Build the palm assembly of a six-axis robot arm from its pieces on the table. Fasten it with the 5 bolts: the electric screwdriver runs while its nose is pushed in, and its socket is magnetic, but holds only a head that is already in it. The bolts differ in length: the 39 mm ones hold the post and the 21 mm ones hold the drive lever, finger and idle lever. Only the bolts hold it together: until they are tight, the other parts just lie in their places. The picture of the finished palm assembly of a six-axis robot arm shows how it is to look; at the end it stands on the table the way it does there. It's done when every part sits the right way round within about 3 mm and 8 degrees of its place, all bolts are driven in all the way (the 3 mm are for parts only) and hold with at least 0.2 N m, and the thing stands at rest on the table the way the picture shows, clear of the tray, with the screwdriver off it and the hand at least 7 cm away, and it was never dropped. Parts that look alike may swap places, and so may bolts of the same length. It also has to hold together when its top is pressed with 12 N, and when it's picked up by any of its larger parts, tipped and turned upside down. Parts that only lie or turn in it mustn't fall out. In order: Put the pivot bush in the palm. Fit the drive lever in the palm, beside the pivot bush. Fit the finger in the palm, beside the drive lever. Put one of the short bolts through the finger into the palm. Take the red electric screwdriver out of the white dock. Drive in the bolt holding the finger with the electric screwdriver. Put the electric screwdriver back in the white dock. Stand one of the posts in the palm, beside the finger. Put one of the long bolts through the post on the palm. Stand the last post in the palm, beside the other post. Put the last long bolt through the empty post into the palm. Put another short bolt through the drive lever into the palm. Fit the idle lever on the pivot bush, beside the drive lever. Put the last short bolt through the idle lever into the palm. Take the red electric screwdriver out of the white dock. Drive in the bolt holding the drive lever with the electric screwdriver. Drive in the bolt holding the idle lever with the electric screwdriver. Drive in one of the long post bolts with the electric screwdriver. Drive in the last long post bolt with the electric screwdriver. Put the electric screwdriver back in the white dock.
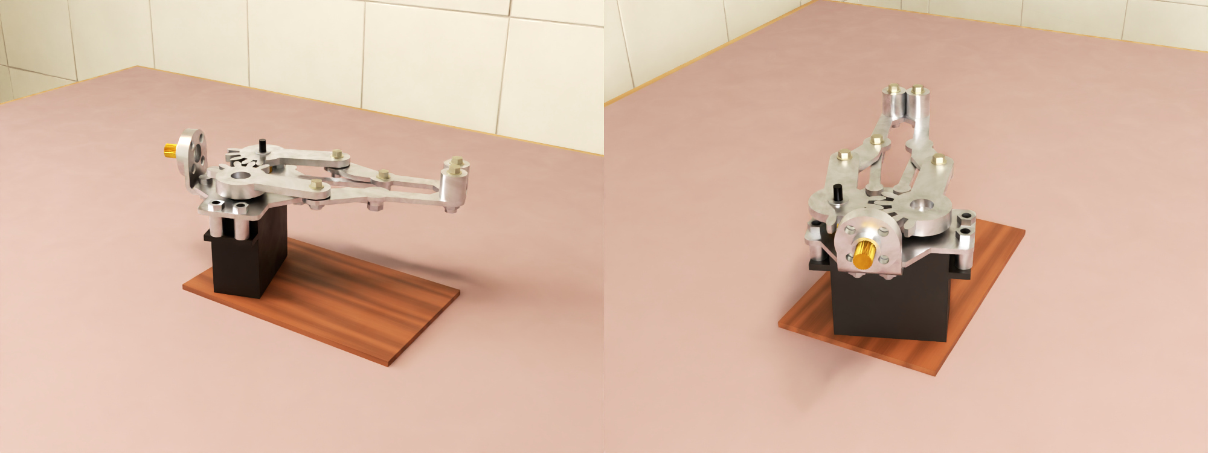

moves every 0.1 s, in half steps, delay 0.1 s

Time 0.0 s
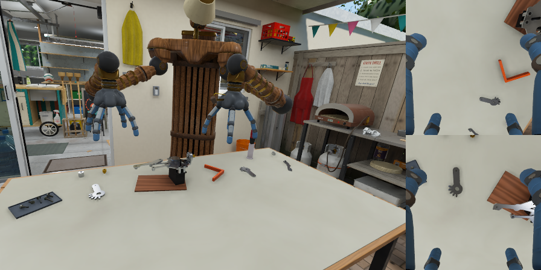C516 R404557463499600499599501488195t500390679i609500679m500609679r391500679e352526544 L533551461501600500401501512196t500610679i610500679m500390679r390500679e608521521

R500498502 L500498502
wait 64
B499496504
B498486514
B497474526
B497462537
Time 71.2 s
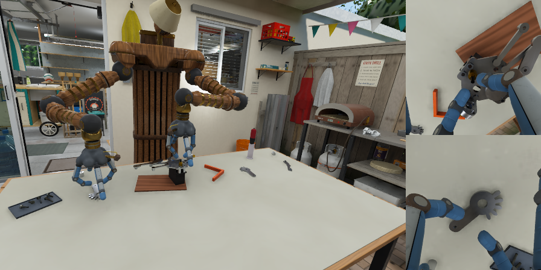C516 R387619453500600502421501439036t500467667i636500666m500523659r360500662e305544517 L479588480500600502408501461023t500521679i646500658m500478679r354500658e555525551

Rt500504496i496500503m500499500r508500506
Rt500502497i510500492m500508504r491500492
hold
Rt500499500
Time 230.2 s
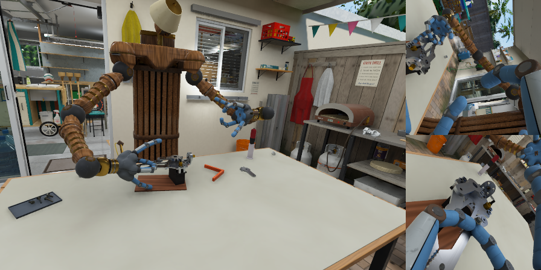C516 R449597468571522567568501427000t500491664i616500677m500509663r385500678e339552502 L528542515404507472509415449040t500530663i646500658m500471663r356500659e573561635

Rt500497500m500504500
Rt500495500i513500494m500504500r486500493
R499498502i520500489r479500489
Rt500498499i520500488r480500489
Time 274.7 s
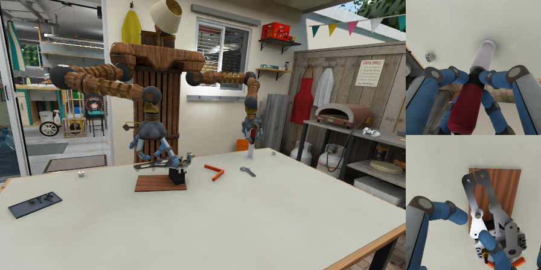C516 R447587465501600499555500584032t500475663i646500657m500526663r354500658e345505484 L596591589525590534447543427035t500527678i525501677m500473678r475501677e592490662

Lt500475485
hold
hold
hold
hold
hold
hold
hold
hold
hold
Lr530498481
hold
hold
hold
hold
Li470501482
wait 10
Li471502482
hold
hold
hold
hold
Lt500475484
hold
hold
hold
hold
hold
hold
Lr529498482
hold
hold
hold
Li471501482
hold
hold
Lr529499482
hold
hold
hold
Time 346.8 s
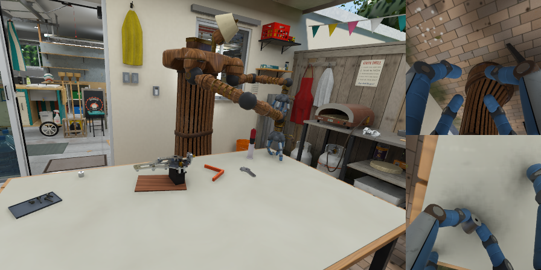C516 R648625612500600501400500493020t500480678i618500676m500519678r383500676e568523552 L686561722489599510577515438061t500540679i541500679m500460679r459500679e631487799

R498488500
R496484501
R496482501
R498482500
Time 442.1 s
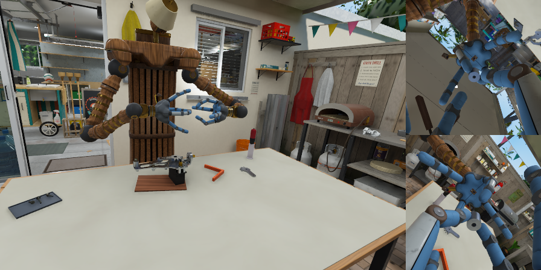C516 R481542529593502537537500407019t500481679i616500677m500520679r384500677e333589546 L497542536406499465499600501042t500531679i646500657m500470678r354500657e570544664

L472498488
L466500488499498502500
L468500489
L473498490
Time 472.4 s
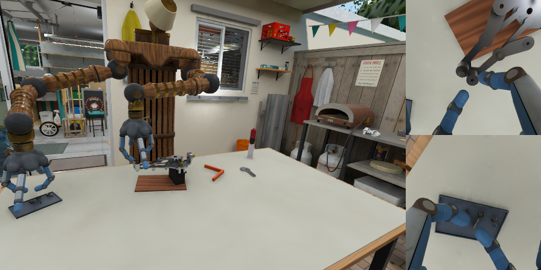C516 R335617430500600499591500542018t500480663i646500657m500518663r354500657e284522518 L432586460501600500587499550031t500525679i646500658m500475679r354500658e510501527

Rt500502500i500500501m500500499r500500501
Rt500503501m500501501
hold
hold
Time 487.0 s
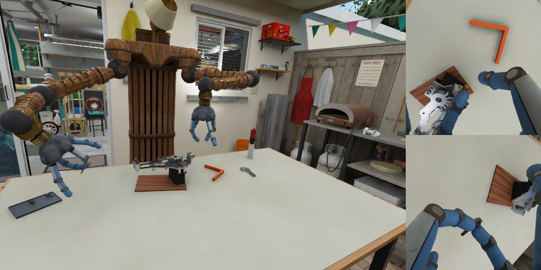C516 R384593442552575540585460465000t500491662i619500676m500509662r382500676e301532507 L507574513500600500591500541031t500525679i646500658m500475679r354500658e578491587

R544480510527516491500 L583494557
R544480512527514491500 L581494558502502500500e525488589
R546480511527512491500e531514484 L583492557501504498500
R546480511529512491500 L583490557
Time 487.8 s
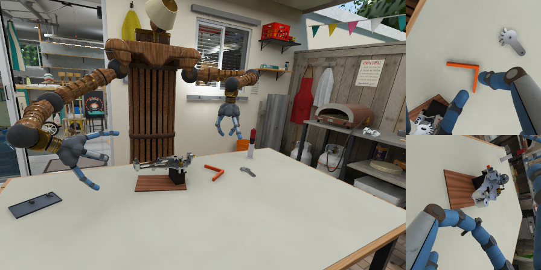C516 R405584447569547555570473434000t500491662i619500676m500509662r382500676e313539503 L543571538499600499593502537031t500525679i646500658m500475679r354500658e588486631

R554486519531508492500 L536494528
R555490523531508492500 L520496515
R558492525529506493500e531526500
R558498533529506493500 L499498502e500494494
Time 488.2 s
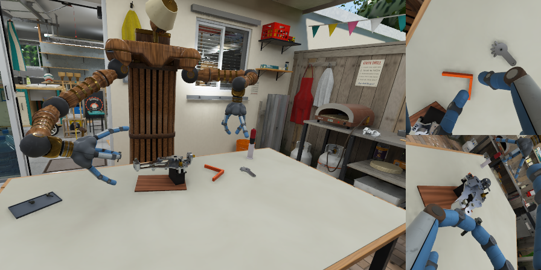C516 R418581451575530559565487425000t500491662i619500676m500509662r382500676e319545503 L552570544498600500593502536031t500525679i646500658m500475679r354500658e588486641

R559502537528504495500
R550506535519502495500
R536506528e517516508
R519506518502502500500
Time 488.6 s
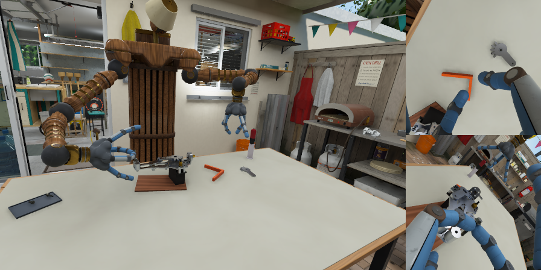C516 R431581458577516562562500422000t500491662i619500676m500509662r382500676e324552505 L552570544499600500593501536031t500525679i646500658m500475679r354500658e588485641

hold
hold
hold
hold
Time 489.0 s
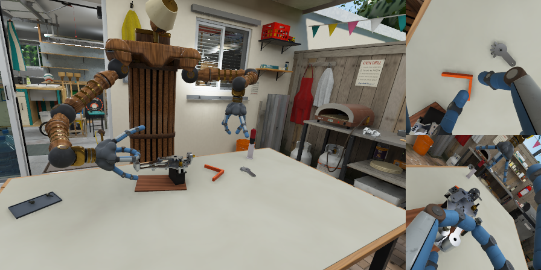C516 R433582461578515561562500421000t500491662i619500676m500509662r382500676e324552506 L552570544499600500593501536031t500525679i646500658m500475679r354500658e588484641

hold
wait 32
R497504503501500498500
R494510501
R494510501503500495500
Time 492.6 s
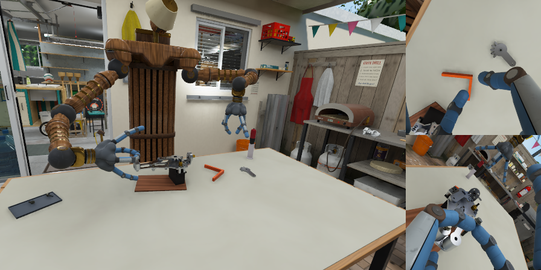C516 R433583461578514561562500421000t500491662i619500676m500509662r382500676e325553506 L552570544499600500593501536031t500525679i646500658m500475679r354500658e588484641

R496508501
R498508500
R498506500
hold
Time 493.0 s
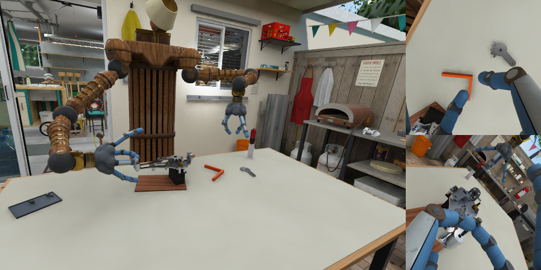C516 R432585460578512561562500421000t500491662i619500676m500509662r382500676e326554506 L552570544499600500593501536031t500525679i646500658m500475679r354500658e588484641

R499502502
hold
hold
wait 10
R499502502501500498500
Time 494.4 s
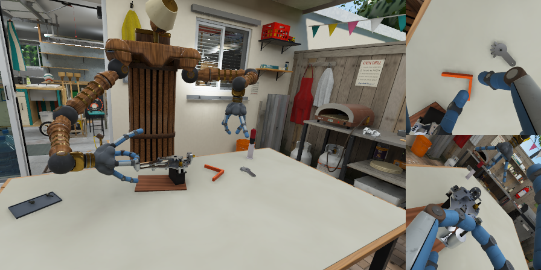C516 R432585460578512561562500421000t500491662i619500676m500509662r382500676e326555506 L552570544499600500593501536031t500525679i646500658m500475679r354500658e588484641

R499504502504500493500
R498504500508500490500
R496502501508500490500t500501499m500498498
R496502501506500490500t500499500m500499500
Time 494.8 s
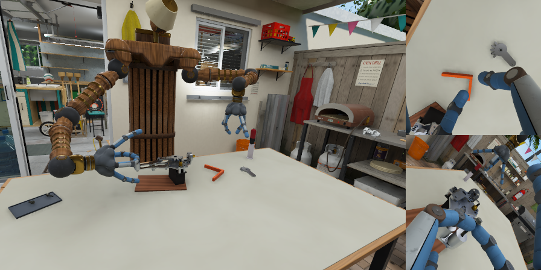C516 R432586460579506562562500421000t500491662i619500676m500509662r382500676e329557507 L552570544499600500593501536031t500525679i646500658m500475679r354500658e588484641

R496502501506500492500m500501500
R496504499505500495500t500497500i502500499m500503500r498500499
R496504499
R496502499501500498500i503500498r497500498
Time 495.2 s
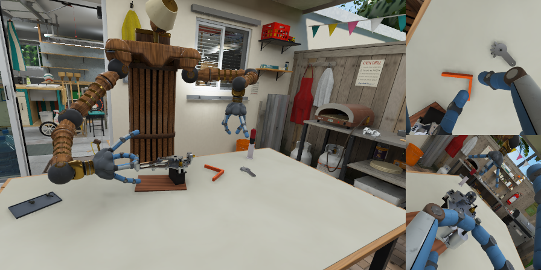C516 R432587460579499562562500421001t500490662i619500675m500510662r382500676e332558507 L552570544499600500593501536031t500525679i646500658m500475679r354500658e588484641

R496500499t500495500i511500494m500505500r488500494
R496500501t500491501i518500489m500509501r485500492
R494498501i518500488r485500491
R494496500t500496500i513500491r486500489
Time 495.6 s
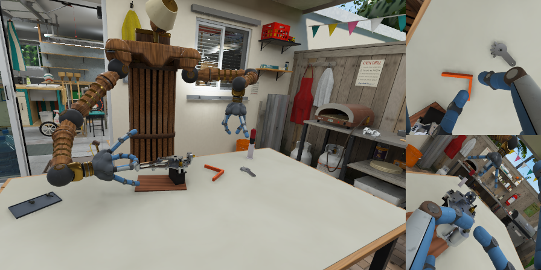C516 R431587459579498562562500421012t500484663i630500669m500516662r371500670e333559507 L552570544499600500593501536031t500525679i646500658m500475679r354500658e588484641

R496490499i509500493r489500491
R496482501r492500494e498488490
R494474501i503500497r496500497
R490470502r498500499
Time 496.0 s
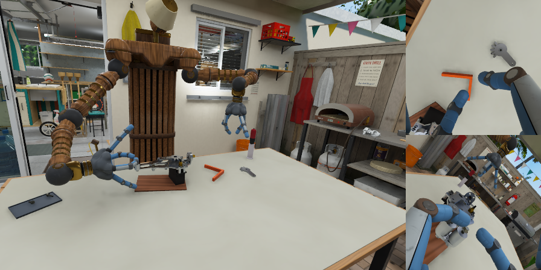C516 R430585459579498562562500421021t500480663i644500659m500521663r356500659e332558507 L552570544499600500593501536031t500525679i646500658m500475679r354500658e588484641

R486470503
R487472507
R487476507
R491484506
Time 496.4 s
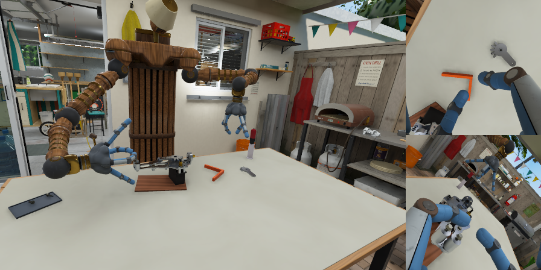C516 R428579459579498562562500421021t500480663i645500658m500521663r355500658e327557508 L552570544499600500593501536031t500525679i646500658m500475679r354500658e588484641

R493490504
hold
R499498502
hold
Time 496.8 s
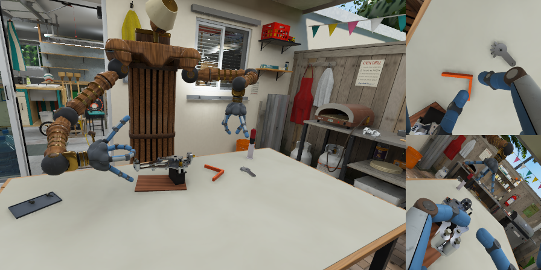C516 R427577460579498562562500421021t500480663i645500658m500521663r354500658e325557509 L552570544499600500593501536031t500525679i646500658m500475679r354500658e588484641

hold
hold
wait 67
R486494501
R471488501
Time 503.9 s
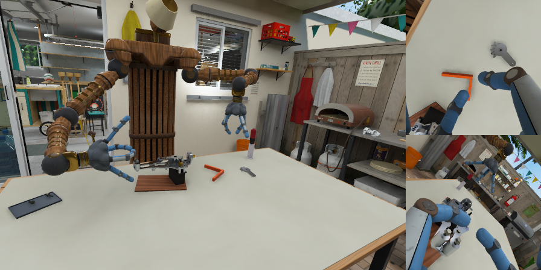C516 R427577460579498562562500421021t500480663i645500658m500521663r354500658e326557509 L552570544499600500593501536031t500525679i646500658m500475679r354500658e588484641

R467468500e479486497
R473440501t500501500m500499500
R484416500m500498499e473474492
R492406502t500503498i496500503m500495497r503500503
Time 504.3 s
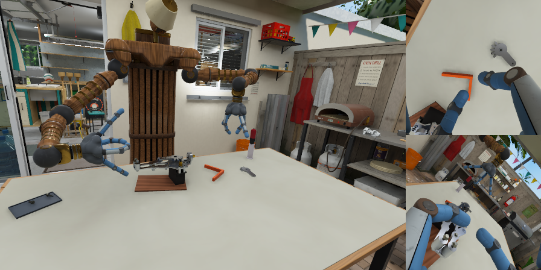C516 R421568460579498561561500421020t500480663i645500658m500520663r354500658e320555509 L552570544499600500593501536031t500525679i646500658m500475679r354500658e588484641

R474438494500500508500t500503498i493500506m500494496r507500506e476464487
R442488482499500519500t500503498i492500506m500495497r507500506
R421526473497500530500i492500506r508500506e470452487
R417546474497502538500i492500506r508500506
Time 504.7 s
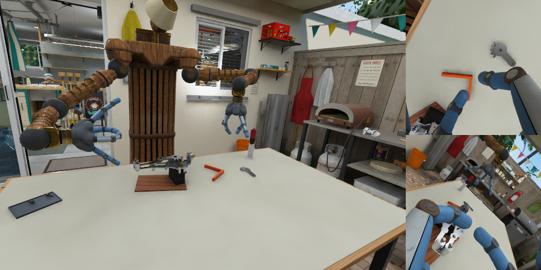C516 R413559457579507561561506421011t500483661i638500663m500514660r360500663e313547508 L552570544499600500593501536031t500525679i646500658m500475679r354500658e588484641

R417550476495504547500t500501500i492500505m500499500r508500506e464442488
R420550477494506551500i492500505r508500505
R422548478493510555500t500498503i511500492m500504504r489500491e463432491
R424548478490512558500i513500491r485500488
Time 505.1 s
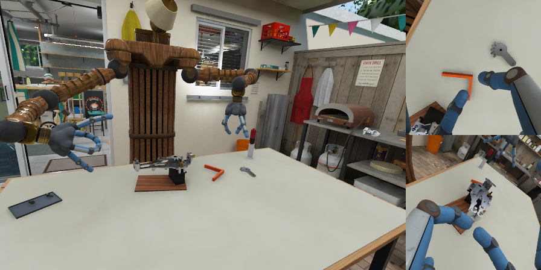C516 R395572451574536557552524418009t500484661i629500669m500514660r370500670e304536507 L552570544499600500593501536031t500525679i646500658m500475679r354500658e588484641

R424546478488514559500t500498502
R428544477488518557500i507500495e467432500
R426544477488522557500
R427544479485524555500
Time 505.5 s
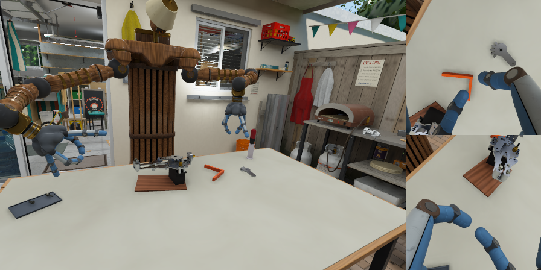C516 R378583445557569545528535411016t500482663i645500659m500517663r355500658e295521507 L552570544499600500593501536031t500525679i646500658m500475679r354500658e588484641

R427548479482524552500e471444507
R426548477482526550500
R424550478479528549500 L500498502
R427550479478526545500
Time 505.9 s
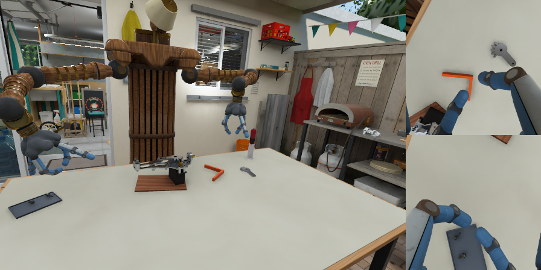C516 R361595439532591526496529404016t500482663i646500658m500518663r354500658e288509510 L552570544499600500593501536031t500525679i646500658m500475679r354500658e588485641

R425552480479526540500e492468502
R427552479478524536500
R435548481481520530500
R447544485485516520500
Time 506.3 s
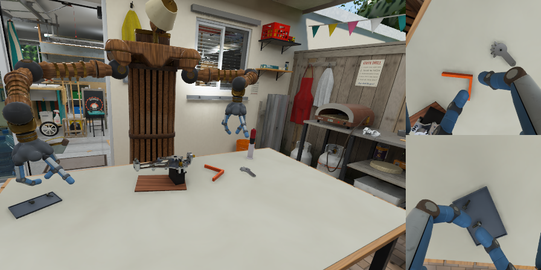C516 R343608433507599508472509404016t500482663i646500658m500518663r354500658e285502511 L552570544499600500593501536031t500525679i646500658m500475679r354500658e588485641

R465540490489508513500e505506497
R482534494
R494522500499500502500
hold
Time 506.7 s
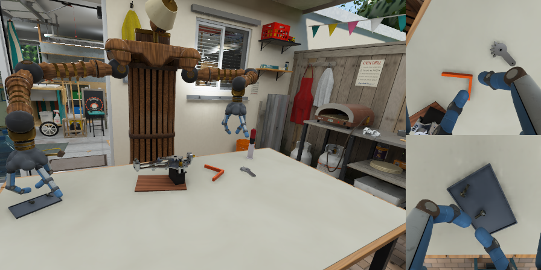C516 R336616430500600501467501406016t500482663i646500658m500518663r354500658e285503511 L552570544499600500593501536031t500525679i646500658m500475679r354500658e588484641

hold
hold
R500498502
hold
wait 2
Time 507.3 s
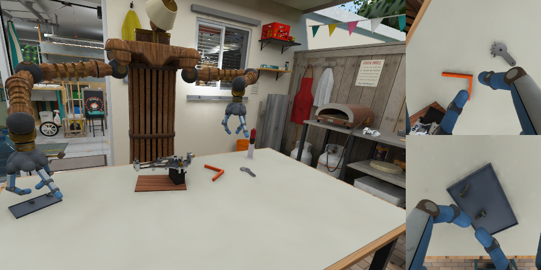C516 R336617430499600501467501406016t500482663i646500658m500518663r354500658e285504511 L552570544499600500593501536031t500525679i646500658m500475679r354500658e588484641

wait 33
R500504498
R498514492500496500500
R499522490500494500500
R499524490498494500500
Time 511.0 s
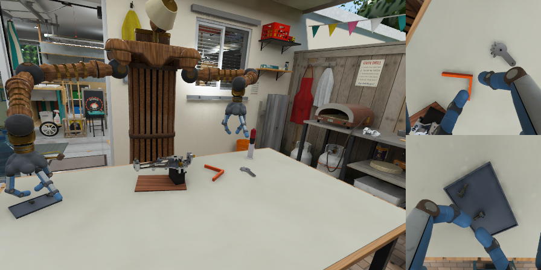C516 R336619429499600501468501405016t500482663i646500658m500518663r354500658e286505511 L552570544499600500593501536031t500525679i646500658m500475679r354500658e588484641

R498522490498494500500
R499520494
R499518496500498500500
R500514500
